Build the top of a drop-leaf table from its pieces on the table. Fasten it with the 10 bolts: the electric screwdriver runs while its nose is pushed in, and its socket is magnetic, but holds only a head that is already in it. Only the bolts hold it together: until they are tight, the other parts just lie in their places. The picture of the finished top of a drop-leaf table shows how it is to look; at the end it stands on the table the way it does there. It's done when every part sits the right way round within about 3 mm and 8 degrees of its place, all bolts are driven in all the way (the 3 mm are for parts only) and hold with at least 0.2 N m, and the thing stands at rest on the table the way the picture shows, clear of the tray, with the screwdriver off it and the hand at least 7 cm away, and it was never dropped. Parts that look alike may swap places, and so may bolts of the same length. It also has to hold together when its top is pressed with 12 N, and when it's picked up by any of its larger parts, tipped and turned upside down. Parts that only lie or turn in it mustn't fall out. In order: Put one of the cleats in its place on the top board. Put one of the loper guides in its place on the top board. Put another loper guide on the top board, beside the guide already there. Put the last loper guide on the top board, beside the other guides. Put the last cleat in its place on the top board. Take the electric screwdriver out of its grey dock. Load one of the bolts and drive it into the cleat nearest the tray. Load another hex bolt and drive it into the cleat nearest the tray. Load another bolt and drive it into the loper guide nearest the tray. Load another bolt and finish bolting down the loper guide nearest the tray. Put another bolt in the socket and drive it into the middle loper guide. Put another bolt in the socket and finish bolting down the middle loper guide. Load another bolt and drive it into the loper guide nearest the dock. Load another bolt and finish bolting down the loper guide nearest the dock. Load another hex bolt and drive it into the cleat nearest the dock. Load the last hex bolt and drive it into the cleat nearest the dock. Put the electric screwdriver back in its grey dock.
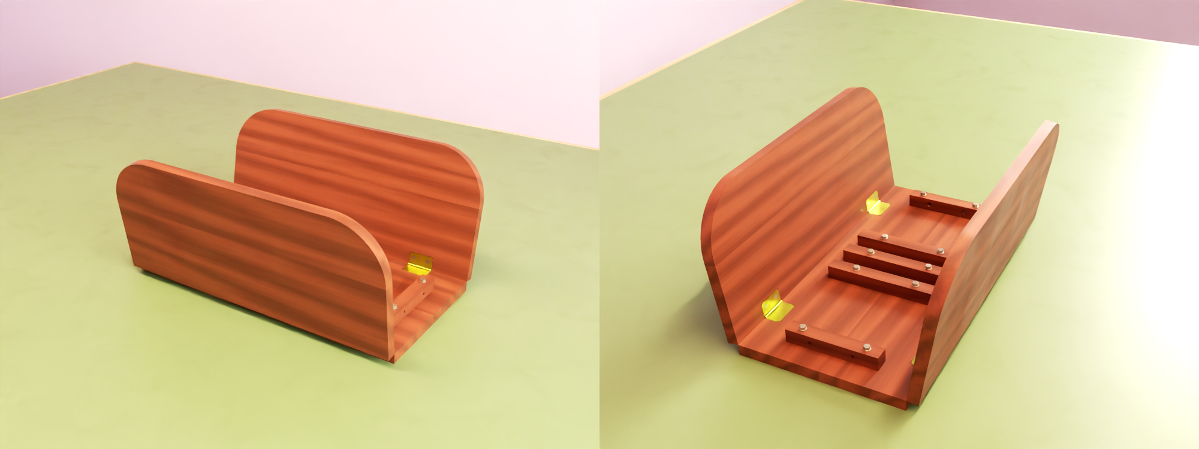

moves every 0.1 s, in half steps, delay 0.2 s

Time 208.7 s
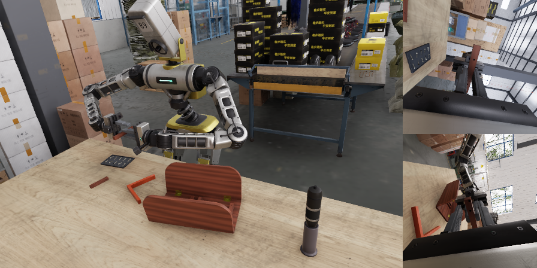C526 R409618522586500449500400500036e338598616 L404618516414500551500400500012e522625498

R438502538506500509500
R429506544513500521500 L505502496499500498500
R427510549522500539500 L520506481495500489500
R428514551533498554500 L540510465491500478500
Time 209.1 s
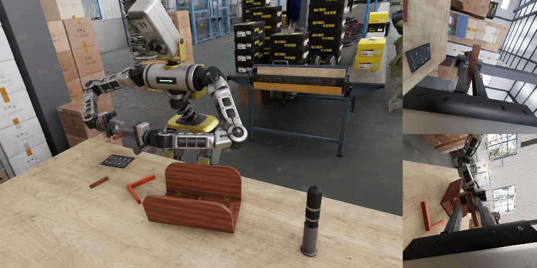C526 R398618529586506449505400497036e338594623 L404618516414500551500400500012e522625498

R426516552537498560500 L560514450486500467500
R423516550538500562500 L572516438483498459500
R421516551539500564500 L577518434483498457500
R420514552539500564500 L579518434483498457500
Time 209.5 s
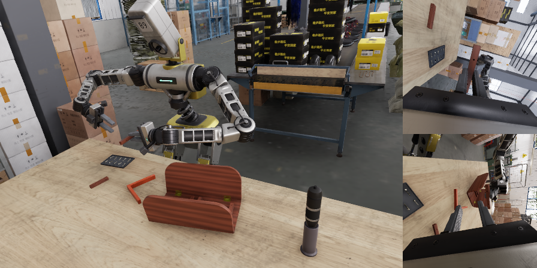C526 R382621540575550456543413475036e339582635 L414620508416521550480402508012e530616494

R418512553539500564500 L580516431483498457500
R417508555536500563500 L580516431483498457500
R418504553536500561500 L580516431481496458500
R423502550536500557500 L582516430480496456500
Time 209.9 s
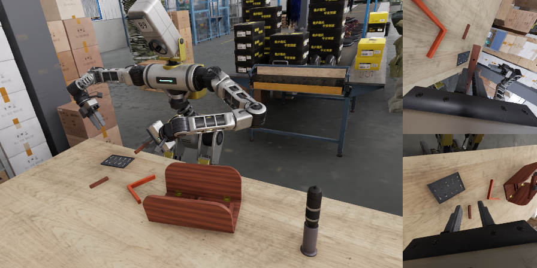C526 R364624552541588476575453454036e340579637 L432624493427553543450415519012e540600491

R440500539530498546500 L582516430480496456500
R461500527519498531500 L581516428481494458500
R481500512509498516500 L582514430481494458500
L584514429479494459500
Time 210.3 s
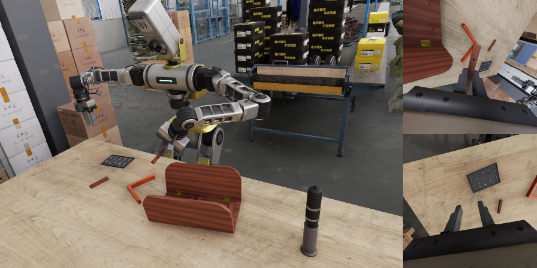C526 R349624562502600499585497448036e339579634 L452628475450581530423442528012e544590491

R500500500 L584512429479494459500
L584510429479494459500
L583510428477494460500
L578512432478494461500
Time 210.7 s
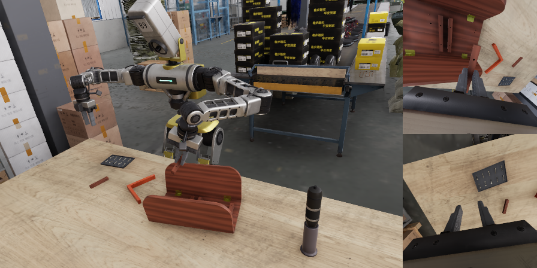C526 R348624563500600500586500449036e339579634 L469630462473595516410469530012e545587491

L563510447484496470500
L543508463489498479500
L520504481493500488500
hold
